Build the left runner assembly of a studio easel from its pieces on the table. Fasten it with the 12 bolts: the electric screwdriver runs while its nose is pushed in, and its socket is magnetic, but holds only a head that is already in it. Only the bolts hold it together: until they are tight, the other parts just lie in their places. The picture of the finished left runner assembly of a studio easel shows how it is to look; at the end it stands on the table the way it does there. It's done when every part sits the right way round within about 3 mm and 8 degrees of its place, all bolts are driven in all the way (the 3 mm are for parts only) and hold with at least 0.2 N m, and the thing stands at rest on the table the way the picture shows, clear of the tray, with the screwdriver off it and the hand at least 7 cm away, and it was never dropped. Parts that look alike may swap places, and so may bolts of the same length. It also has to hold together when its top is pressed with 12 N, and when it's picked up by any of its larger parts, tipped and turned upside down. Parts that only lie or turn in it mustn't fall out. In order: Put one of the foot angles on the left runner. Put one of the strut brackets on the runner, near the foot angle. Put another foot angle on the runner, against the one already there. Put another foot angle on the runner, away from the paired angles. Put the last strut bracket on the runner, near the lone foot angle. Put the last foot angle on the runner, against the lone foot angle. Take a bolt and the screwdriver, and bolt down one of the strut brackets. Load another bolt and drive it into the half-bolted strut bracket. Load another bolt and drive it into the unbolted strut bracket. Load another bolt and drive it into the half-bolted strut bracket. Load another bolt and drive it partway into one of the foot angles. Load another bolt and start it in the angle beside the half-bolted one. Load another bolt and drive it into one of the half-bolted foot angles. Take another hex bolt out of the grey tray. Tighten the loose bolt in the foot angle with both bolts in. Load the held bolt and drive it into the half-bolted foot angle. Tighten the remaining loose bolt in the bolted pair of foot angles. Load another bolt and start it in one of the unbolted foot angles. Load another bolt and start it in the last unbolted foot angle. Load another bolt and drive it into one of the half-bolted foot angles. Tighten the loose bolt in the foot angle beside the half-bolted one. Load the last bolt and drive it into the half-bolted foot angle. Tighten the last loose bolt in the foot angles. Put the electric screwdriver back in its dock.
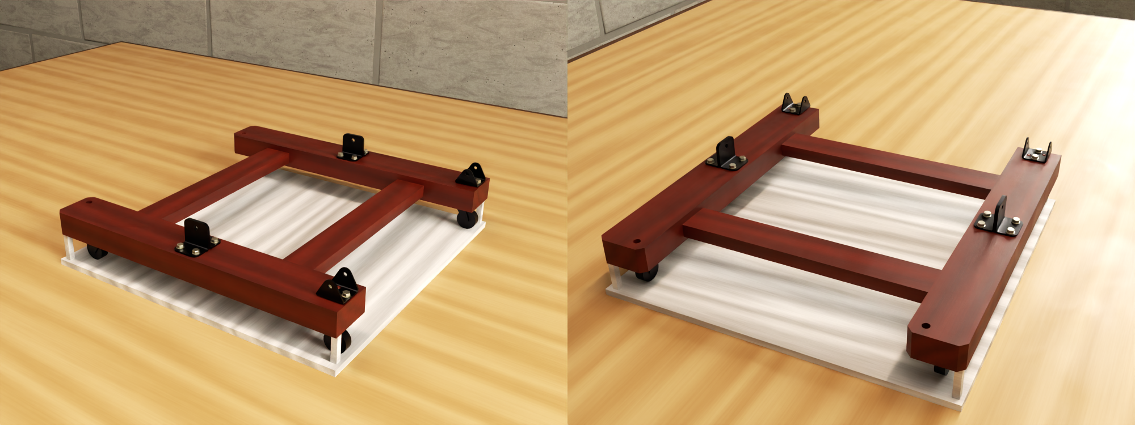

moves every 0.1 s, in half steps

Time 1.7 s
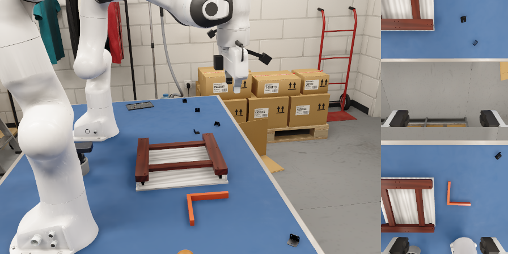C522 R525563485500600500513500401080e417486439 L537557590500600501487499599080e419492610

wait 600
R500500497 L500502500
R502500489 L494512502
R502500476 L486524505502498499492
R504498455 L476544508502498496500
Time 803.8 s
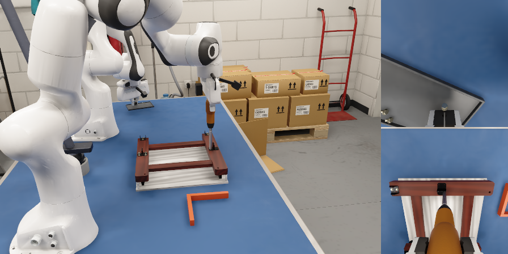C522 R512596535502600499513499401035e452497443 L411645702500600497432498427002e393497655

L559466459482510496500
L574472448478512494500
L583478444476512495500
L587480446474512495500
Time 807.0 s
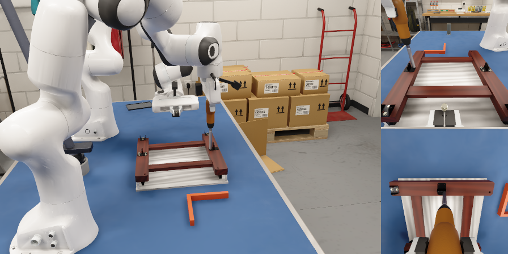C522 R512596535502600499513499401035e452497443 L478616578512525404401500488002e413508664

hold
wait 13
R500508500
R500510500
R499510498
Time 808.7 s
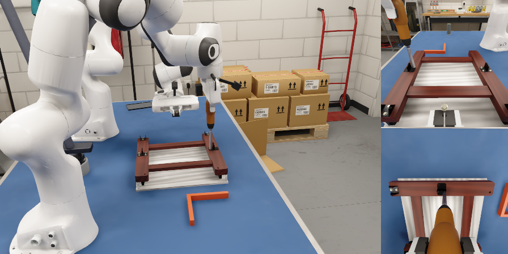C522 R512596535502600499513498401035e452497443 L478616578512525404401500488002e413508664

hold
R499508498
hold
hold
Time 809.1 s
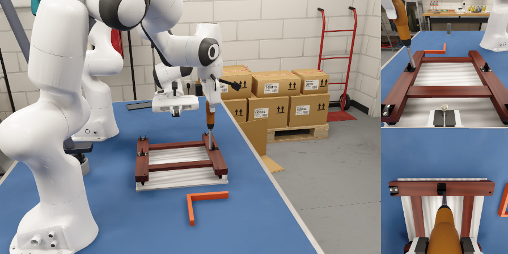C522 R512596535502600499513499401035e452497443 L478616578512525404401500488002e413508664

hold
R499508498
hold
hold
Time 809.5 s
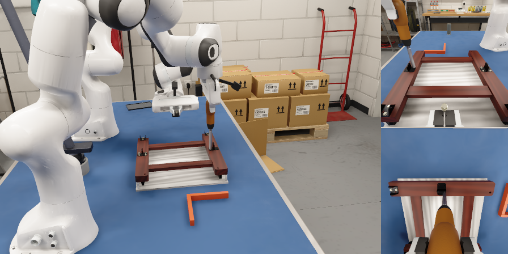C522 R511597535503600499513499401035e452497443 L478616578512525404401500488002e413508664

R500508497
hold
hold
R500504500
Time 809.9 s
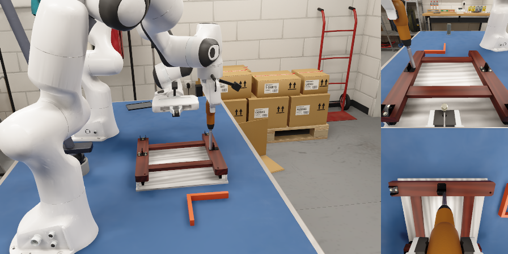C522 R512597535502600499513499401035e452497443 L478616578512525404401500488002e413508664

R500498500
R499492498
R499486498
R500480500
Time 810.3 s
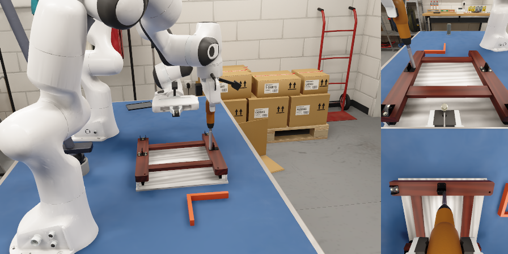C522 R511595535503600499513499401035e451496443 L478616578512525404401500488002e413508664

R500476500
R500482500
R500486500
hold
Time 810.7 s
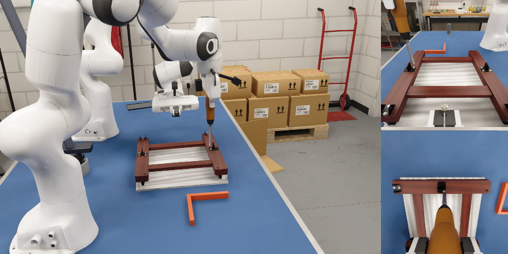C522 R511592535502600499513499401035e449495443 L478616578512525404401500488002e413508664

R500496500
hold
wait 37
R501496502
R501490502
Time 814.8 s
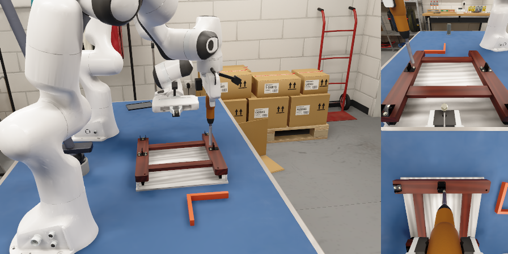C522 R512591535502600499513499401035e448495443 L478616578512525404401500488002e413508664

R500484500
R498478501
R497474502
R493474510
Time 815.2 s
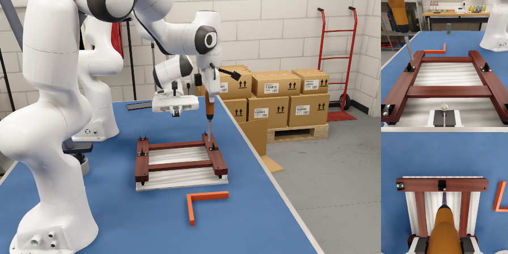C522 R511587535502600499513499401035e446494443 L478616578512525404401500488002e413508664

R487476520
R475474533
R464468546e497500510
R456462558
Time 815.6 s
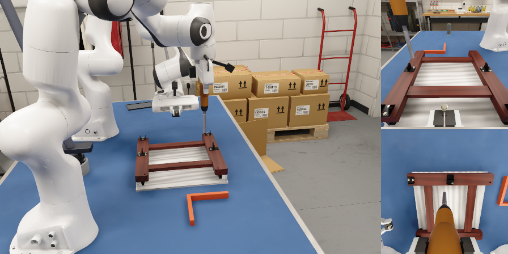C522 R506582542503600499513499401035e444493445 L478616578512525404401500488002e413508664

R452460566
R446458572
R446462572
R445464570503498500500
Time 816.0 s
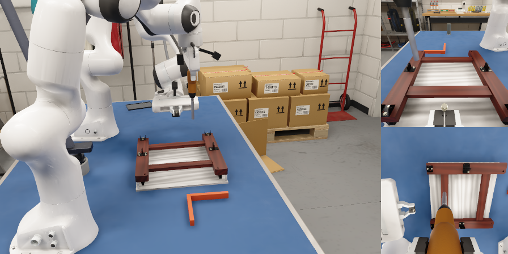C522 R494572558502600499513499401035e445495450 L478616578512525404401500488002e413508664

R448464568
R450466570e518518531
R451474568
R456486558
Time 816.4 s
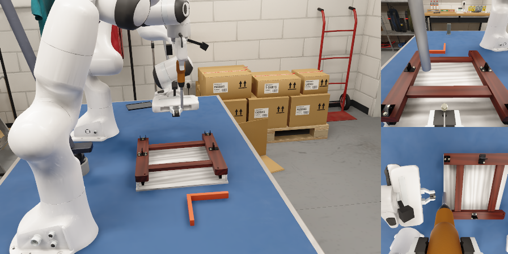C522 R483566573502600500513499401035e449498457 L478616578512525404401500488002e413508664

R463496545
R480506527
R488508514
hold
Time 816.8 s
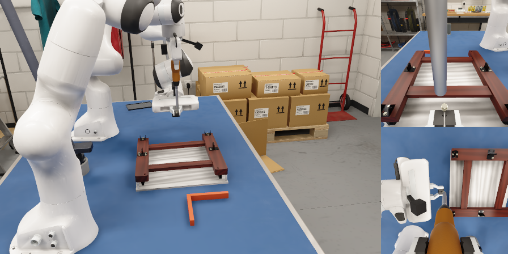C522 R479567578502600500513499401035e450500461 L478616578512525404401500488002e413508664

hold
R500498500
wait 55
R498504501
R496510501
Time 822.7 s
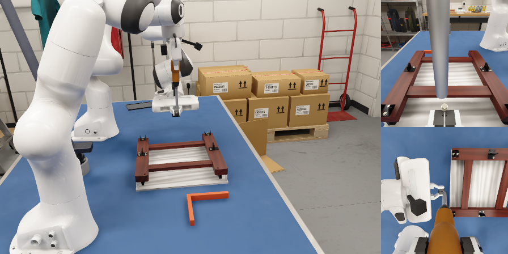C522 R479568578502600500513500401035e450500462 L478616578512525404401500488002e413508664

R493514500500500497500
R493514500
R496512501
R500508500
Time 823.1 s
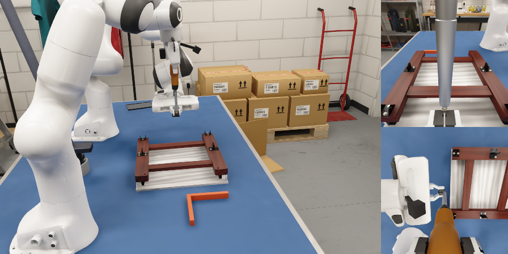C522 R478571578504600500513500401035e450500462 L478616578512525404401500488002e413508664

R500504500
R498502501
R500502500
R500502500
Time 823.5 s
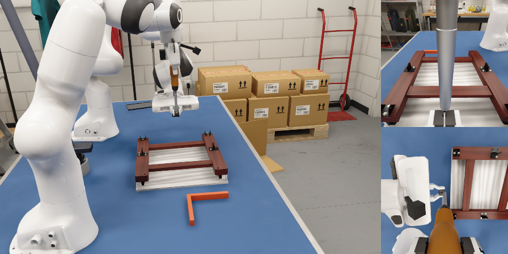C522 R478572578504600500513500401035e450501462 L478616578512525404401500488002e413508664

R500504500
R500506500
R500508500
R500510500 L500498497
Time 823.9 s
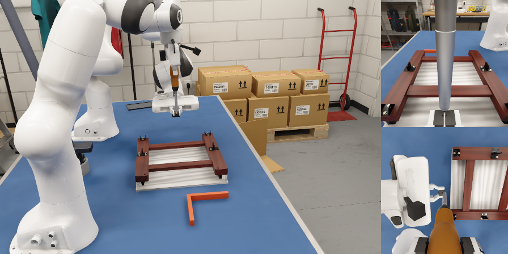C522 R478573578504600500513500401035e450501462 L478617578512525404401500488002e413508664

R500510500
R500510500 L503496498497500500500
R500512500 L503496498489500498500
R500510500 L502496496475500496500
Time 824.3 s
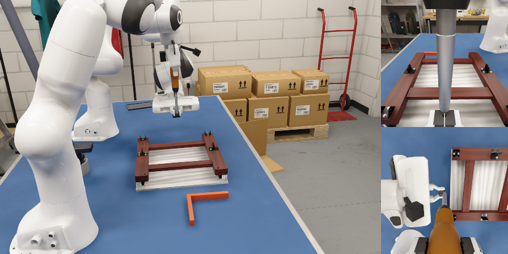C522 R478574578504600500513499401035e450501462 L478616578512520403401500488001e414510666

R498510501 L499498496468500497500
R498510501 L498496494468500497500
L499496496478500497500
hold
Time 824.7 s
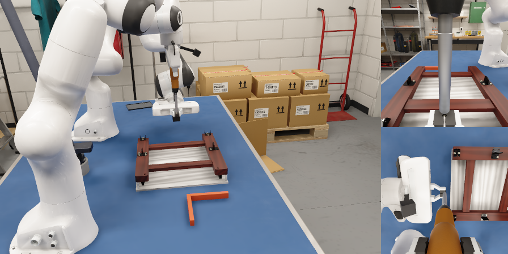C522 R478574578504600500514499401035e451501463 L478617577512501401401501488002e417522675

R500506500
R499504498
hold
hold
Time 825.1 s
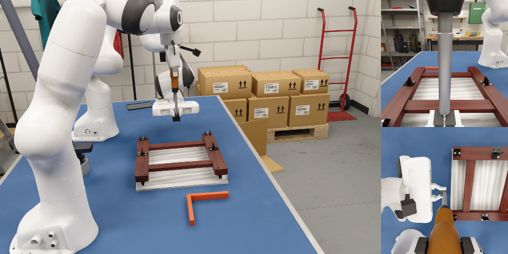C522 R478574578504600500514500401035e450501462 L478616577512501401401501488002e417522675

hold
hold
hold
hold
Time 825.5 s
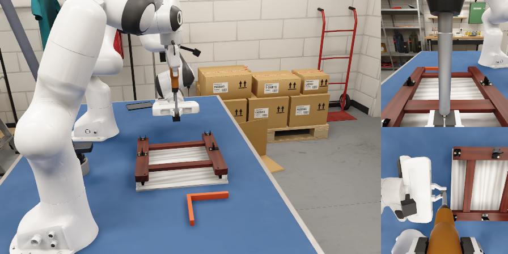C522 R478574578504600500514500401035e450501462 L478616577512501401401501488002e417522675

hold
hold
hold
hold
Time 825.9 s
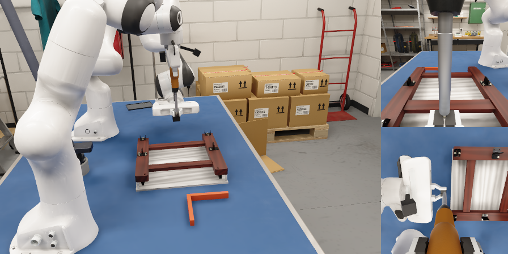C522 R478574578504600500514500401035e450501462 L478616577512501401401501488002e417522675

hold
hold
L502498499498498501500
hold
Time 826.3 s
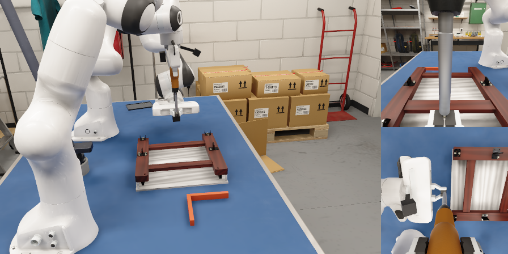C522 R478574578504600500514500401035e450501462 L478616577513500401401500487002e417522675

hold
hold
hold
hold
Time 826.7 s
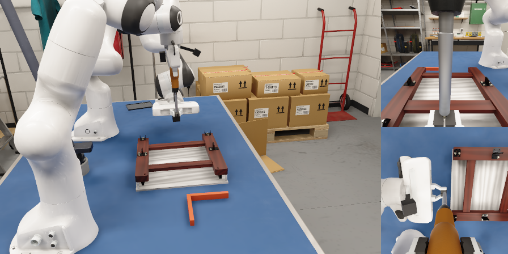C522 R478574578504600500514500401035e450501462 L478616577513500401401500487002e417523676

hold
hold
hold
L500496500500500500500
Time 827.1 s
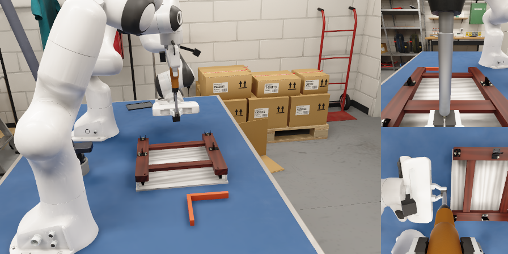C522 R478574578504600500514500401035e450501462 L478616577513500401401500487002e417523676

L500498500500500500515
L500498500500500500510
hold
hold
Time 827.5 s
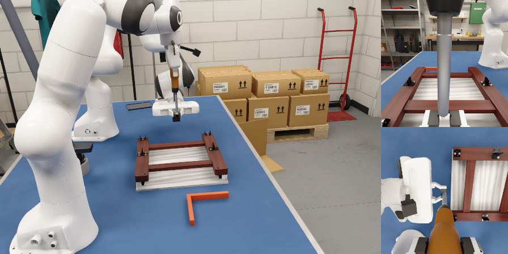C522 R478574578504600501513500401035e450501462 L478616577513500401401500487012e417522675

R500504500
R500500500
R502494499 L500498503
R504490495 L500498510e491500504
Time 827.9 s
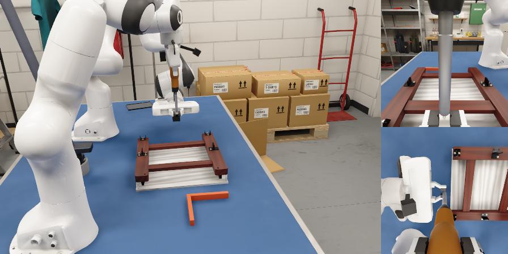C522 R478574578504600500514500401035e450501462 L478616577513500401401500487012e417522675

R510486490 L498502521503500500500
R523484478e501494482 L499506543508500501500
R538486464 L499508566513500500500
R552496449 L500508584518500501500
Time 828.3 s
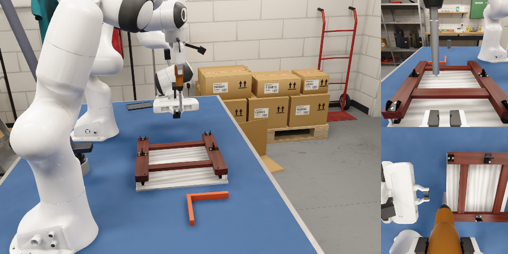C522 R483571574504600500513500401035e450499459 L478617585513506401401501487012e412518674

R559508442 L499510593525500504500
R564518435 L501512599530500503500
R565518437 L500514602530502503500e477456459
R564518438 L499514600530502503500
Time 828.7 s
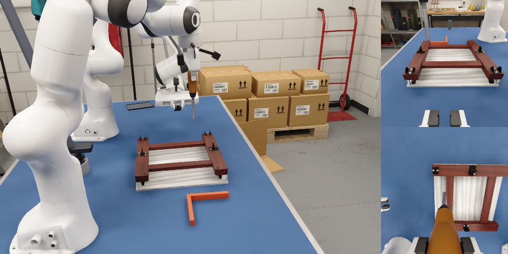C522 R497575559504600500514500401035e449497452 L478620609512528405401501488012e406507665

R565518440498502501500 L501512599530500503500
R564520438e513502473 L503512598530500503500
R562522439 L502514600530500503500
R554530442 L496514600530502503500
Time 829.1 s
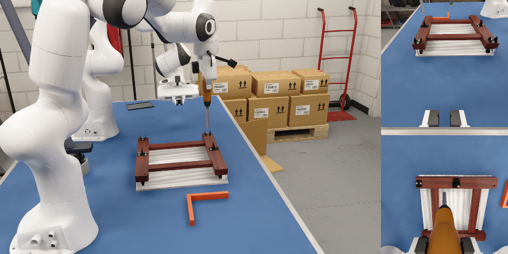C522 R511580546503600500513500401035e450497446 L478623630512548413401502488012e404501658

R547534453 L492512600530502503500e493488483
R534536465 L484514599531500505500
R521534482 L475514598531500505500
R508530494500500500500 L468514591530502503500
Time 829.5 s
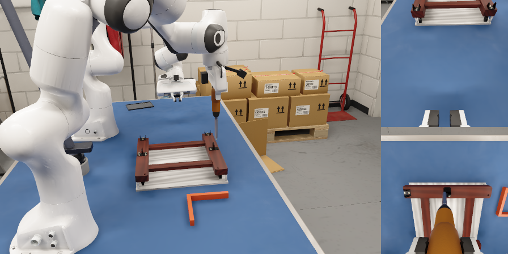C522 R517588540503600500513500401035e454498444 L474625651510566425401502489012e403498654

R503528500 L461514589531502502500
R500518500 L449514585532500503500
R500512500 L438512581531500505500
L434514579531502505500e483488480
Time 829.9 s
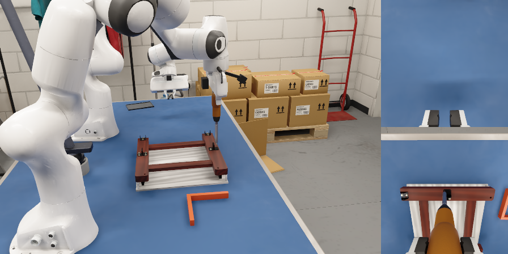C522 R517592540503600500513499401035e456499444 L463628669508580441401502489012e401495649

L433514577531502505500
L431514576531500505500
L433512574531500505500
L432514573531502505500
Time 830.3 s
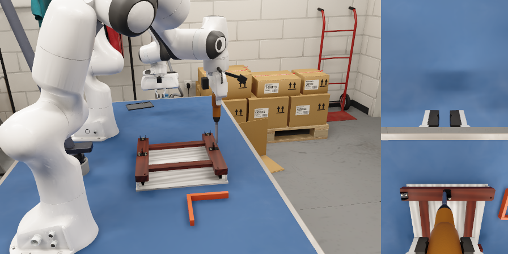C522 R517592540503600500513500401035e456500444 L448631686505591460400501490012e398493646

L431514576531502505500
L431514576531502505500
L431514576531502505500
L433514574531500505500
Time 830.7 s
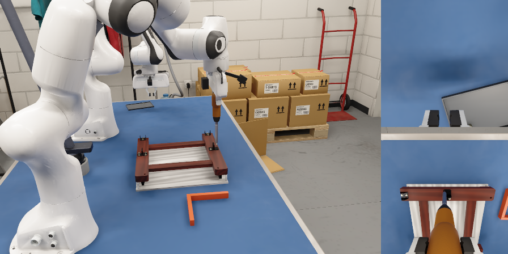C522 R517592540503600500513500401035e456499444 L434633702502598480400501492012e395493647

L435516573531500505500
L442520563528502504500
L452522553522502503500
L469520535516500501500
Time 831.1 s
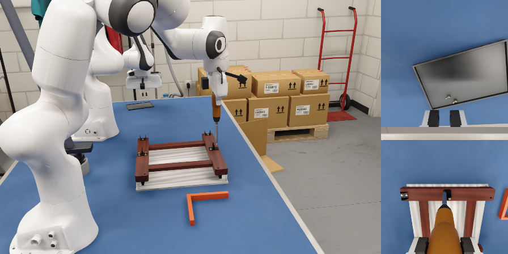C522 R517591539503600500513500401035e456499444 L422637715500600497400500492012e393496652

L483516520508500501500e491512522
L493510508
hold
hold
hold
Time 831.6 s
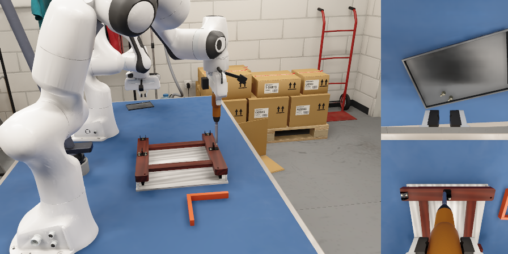C522 R517592540503600500513499401035e456500444 L421639717500600500400500492012e391497655

hold
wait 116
R498504501 L501504502
R497510502499500498500 L501510502
R497512502 L500522500
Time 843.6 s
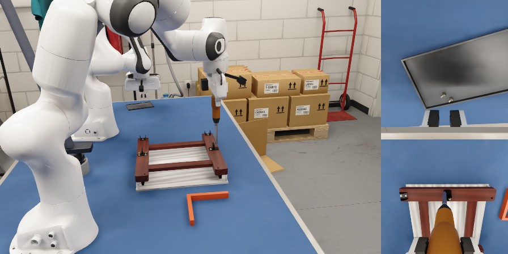C522 R517593540503600499513499401035e456500444 L421640717500600500400500492012e391498656

R498508501 L500532500
R502506499 L502536499
R500504500 L502530499
R500504500 L500520500
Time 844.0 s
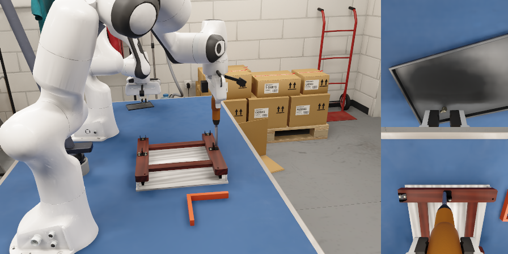C522 R517595540503600499513499401035e457500445 L421647717500600500400499492012e393502662

L500512500
R500502500 L500506500
L500506500
R499502498 L500504500
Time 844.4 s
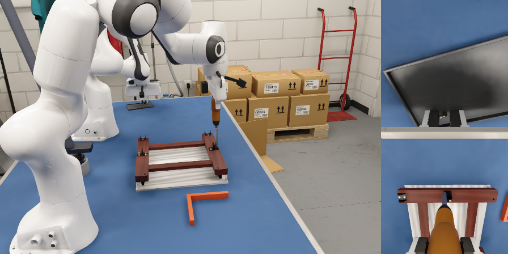C522 R517595540503600499513499401035e457500445 L421649717500600500400499492012e393503664

R498500497503500500500 L500504500
R499500496 L500502500
L500504500
R500500500
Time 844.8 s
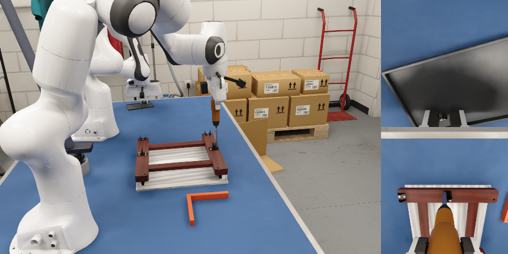C522 R516595539504600500513500401035e457500444 L421649717500600500400500492012e394503664

L499502498
L499502498
hold
L500502500
hold
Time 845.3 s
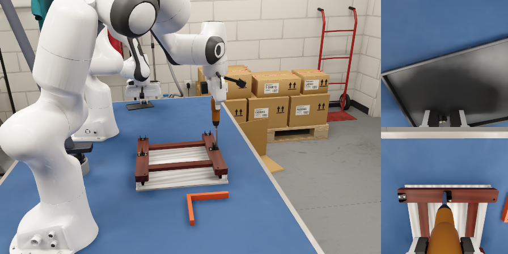C522 R517595539503600500513500401035e457500444 L421650717500600500400500492012e394504665

hold
hold
hold
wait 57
R500502500 L500500500502500499488
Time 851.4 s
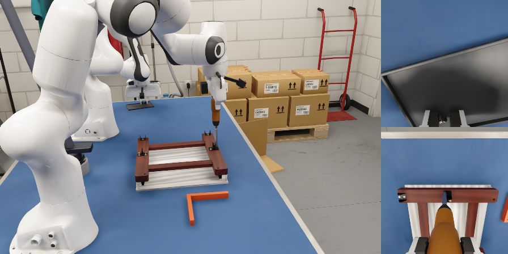C522 R517595539503600500513500401035e457500444 L421650717500600500400500492012e394504665

hold
R500504500 L500500500500500500500
R500506500
hold
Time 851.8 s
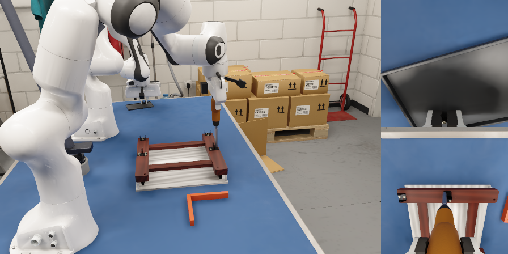C522 R517596539503600500513500401035e457500444 L421650717500600500400500492006e394504665

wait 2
L500502497
L501502494
L502502489
L502502489
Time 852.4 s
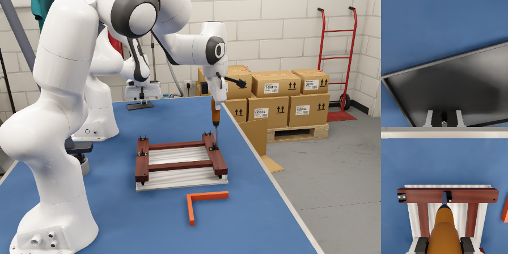C522 R517596539503600500513500401035e457500444 L421650715500600500400500492006e394503664

L500502490
L500502490
L500502490
L500502487
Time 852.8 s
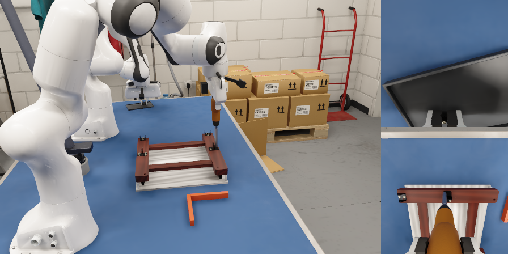C522 R517596539503600500513500401035e457500444 L421650714500600500400500492006e394503664

L500502487
L500502490
L501502494
L502502496
